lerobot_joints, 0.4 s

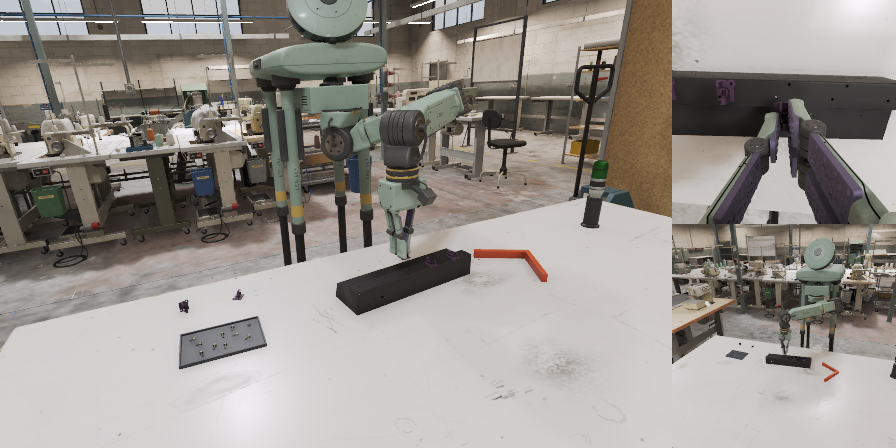R joints -38 109 94 96 71 84 -64, 742 -101 102, 1 0 -100, 13 -99 0, 7. Torso joints 600. Base. Camera 1373 -503 429, -87 35 -34, 39 92 -6
{"j1.pos": -38.0, "j2.pos": 109.2, "j3.pos": 94.2, "j4.pos": 96.4, "j5.pos": 71.4, "j6.pos": 83.7, "j7.pos": -64.1, "grip.pos": 6, "t1.pos": 599.5, "forward.pos": 0.0, "left.pos": 0.0, "turn_left.pos": 0.0}

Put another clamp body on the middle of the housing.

{"j1.pos": -36.3, "j2.pos": 107.4, "j3.pos": 96.3, "j4.pos": 93.6, "j5.pos": 72.8, "j6.pos": 83.2, "j7.pos": -62.1, "grip.pos": 4, "t1.pos": 599.6, "forward.pos": 0.0, "left.pos": 0.0, "turn_left.pos": 0.0}
